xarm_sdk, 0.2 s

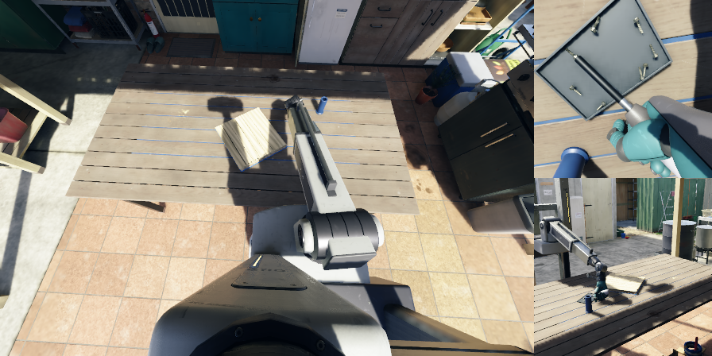R 769 -39 28, 64 -68 -35, -11 37 -92, 0, tips 36 64 102, 19 32 74, 5 29 74, -8 26 69, -19 27 70. Base. Camera 10 173 884, 36 1 -93, 3 -100 0
arm.set_servo_cartesian([769.2, -39.1, 28.1, -110.6, 9.5, -140.3])
arm.set_gripper_position(0)
arm.move_thumb(35.7, 63.9, 102.2)
arm.move_index(18.7, 31.6, 73.9)
arm.move_middle(5.2, 29.1, 73.9)
arm.move_ring(-8.5, 25.8, 68.8)
arm.move_little(-19.3, 27.3, 69.8)
base.move(0.0, 0.0, 0.0)

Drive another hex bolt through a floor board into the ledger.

arm.set_servo_cartesian([769.0, -39.5, 30.0, -110.9, 9.6, -140.3])
arm.move_thumb(34.2, 65.6, 101.3)
arm.move_index(19.1, 31.1, 72.8)
arm.move_middle(5.2, 29.1, 73.8)
arm.move_ring(-8.6, 28.7, 51.4)
arm.move_little(-17.5, 28.2, 46.8)
base.move(0.1, 0.1, 0.0)
